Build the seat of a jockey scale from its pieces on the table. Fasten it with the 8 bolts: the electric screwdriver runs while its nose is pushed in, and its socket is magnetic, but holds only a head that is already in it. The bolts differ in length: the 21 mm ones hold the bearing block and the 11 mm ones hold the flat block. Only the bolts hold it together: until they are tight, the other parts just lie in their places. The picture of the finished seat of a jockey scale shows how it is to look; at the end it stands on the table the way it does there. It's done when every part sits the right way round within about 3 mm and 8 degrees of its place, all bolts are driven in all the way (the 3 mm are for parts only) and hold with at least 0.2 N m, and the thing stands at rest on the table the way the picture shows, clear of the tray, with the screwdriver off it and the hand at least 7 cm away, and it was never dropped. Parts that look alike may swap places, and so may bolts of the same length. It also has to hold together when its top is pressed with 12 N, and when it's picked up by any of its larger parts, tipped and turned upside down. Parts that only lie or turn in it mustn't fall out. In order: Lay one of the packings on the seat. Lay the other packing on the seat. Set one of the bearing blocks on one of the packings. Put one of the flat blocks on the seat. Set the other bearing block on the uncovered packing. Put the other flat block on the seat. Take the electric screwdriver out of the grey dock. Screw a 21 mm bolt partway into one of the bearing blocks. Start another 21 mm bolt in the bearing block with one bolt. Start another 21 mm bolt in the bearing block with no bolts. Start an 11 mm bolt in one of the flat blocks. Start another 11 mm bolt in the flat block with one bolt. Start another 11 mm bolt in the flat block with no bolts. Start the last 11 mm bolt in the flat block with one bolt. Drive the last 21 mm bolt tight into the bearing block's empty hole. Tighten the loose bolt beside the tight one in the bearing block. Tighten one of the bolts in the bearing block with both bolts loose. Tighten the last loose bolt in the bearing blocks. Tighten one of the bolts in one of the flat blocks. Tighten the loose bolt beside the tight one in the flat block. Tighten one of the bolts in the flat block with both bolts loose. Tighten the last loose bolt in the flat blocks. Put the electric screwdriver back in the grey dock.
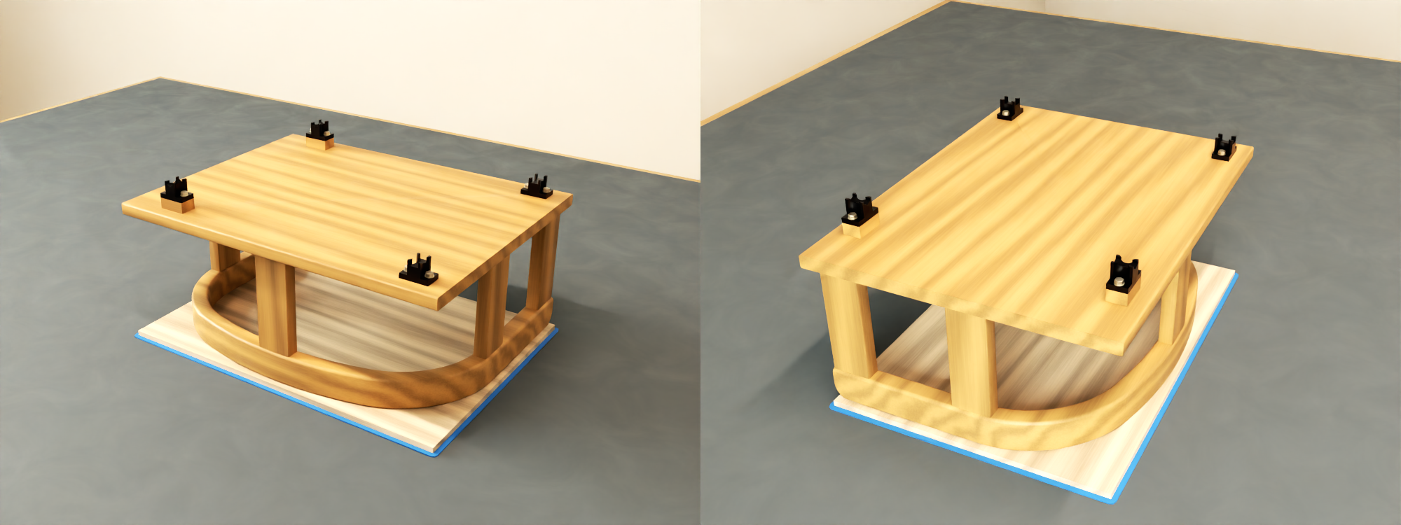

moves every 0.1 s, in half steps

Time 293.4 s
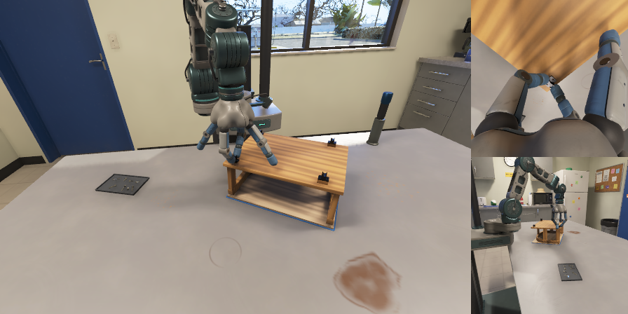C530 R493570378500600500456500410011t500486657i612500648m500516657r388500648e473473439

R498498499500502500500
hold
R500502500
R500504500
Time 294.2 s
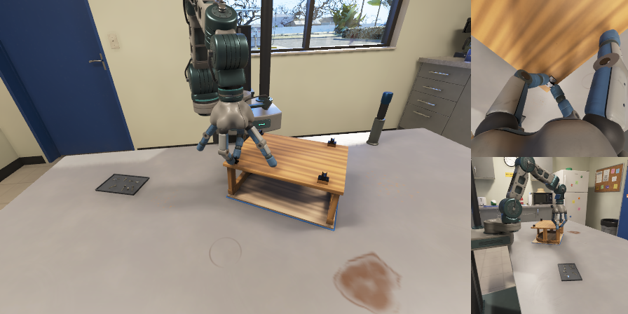C530 R493571377500600500455500411012t500486658i612500648m500516657r388500648e473473439

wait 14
Rt500502499m500497499
Rt500501500m500499500
Rt500499500m500501500
Rt500497500m500503500
R500502500t500495500m500505500
Rt500490500i506500496m500508500r494500496
Ri509500493m500505500r491500493
Rt500492500i510500492r490500492
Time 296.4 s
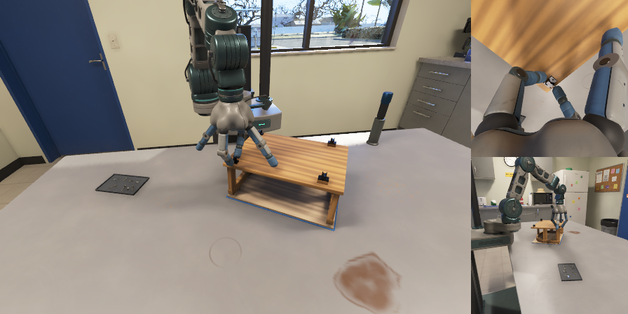C530 R493571377500600500455500411026t500478657i616500645m500523657r384500645e473473439

Ri507500494r493500494
Rt500497500i505500496
Rr497500497
Rt500499500i502500498
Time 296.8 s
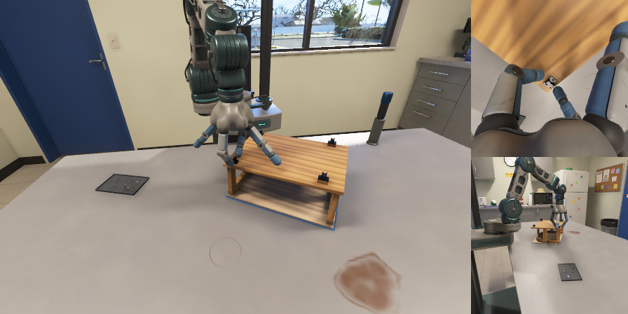C530 R493571377500600500455500411031t500474657i623500639m500523657r377500639e473473439

Rt500501500
hold
Rt500502501
hold
hold
Rt500502500
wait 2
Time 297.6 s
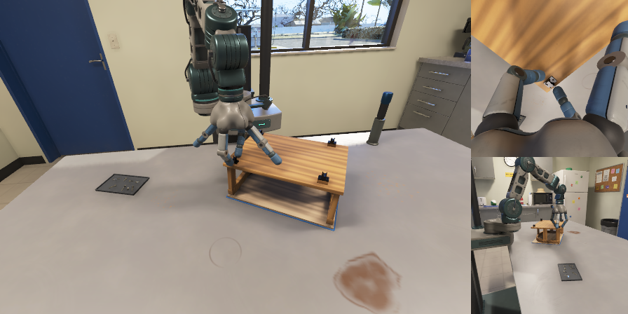C530 R493571377500600500455500411028t500477658i624500638m500523657r376500638e473473439

hold
hold
hold
hold
hold
hold
Rt500501499
hold
hold
Rt500499500
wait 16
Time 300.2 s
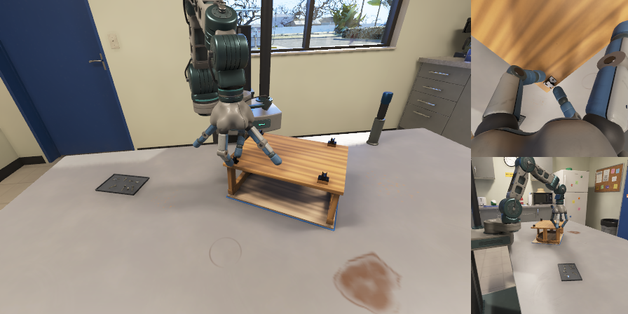C530 R493571377500600500455500411028t500477657i624500638m500523657r376500638e473473439

hold
hold
hold
hold
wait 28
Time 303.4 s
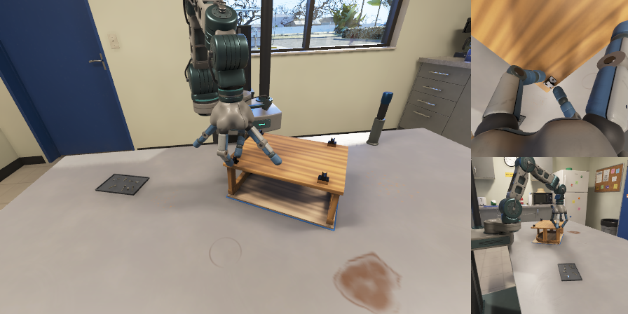C530 R493571377500600500455500411028t500477657i624500638m500523657r376500638e473473439

R500494500
R500486500
R500470500
R502454499
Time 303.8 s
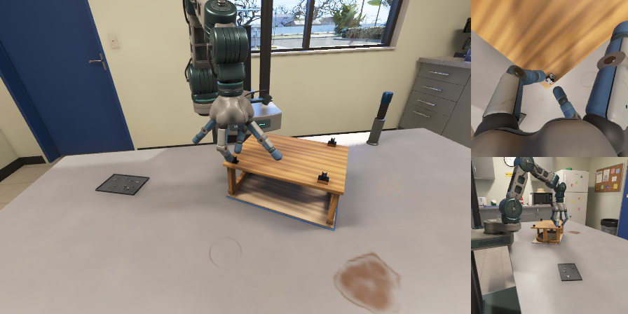C530 R493566377500600499455500411028t500477657i624500638m500523657r376500638e473472440

R502454499
R500466500
R500482500
hold
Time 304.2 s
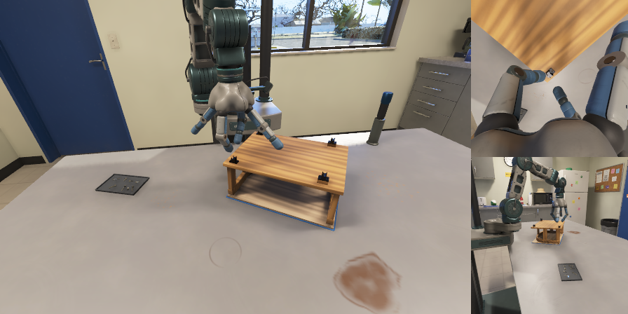C530 R493560377500600499455499410028t500477657i624500638m500523657r376500638e472471443

hold
R498500501
hold
Rt500499501m500502501r501500500
Rt500486505i495500505m500514505r506500505
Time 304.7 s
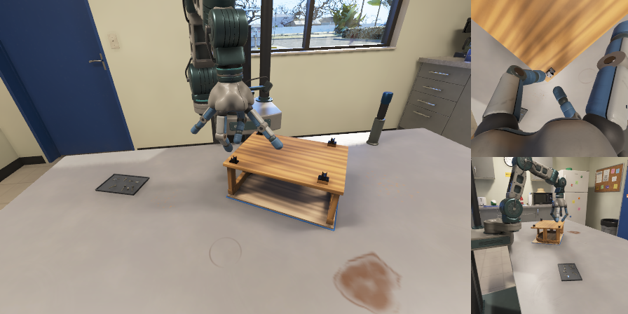C530 R493560378500600500455500411028t500476657i624500638m500523657r376500638e472471443

Rt500462507i484500512m500538507r516500512
Rt500443502i475500516m500558502r524500516
Rt500445496i474500515m500558496r525500515
Rt500464493
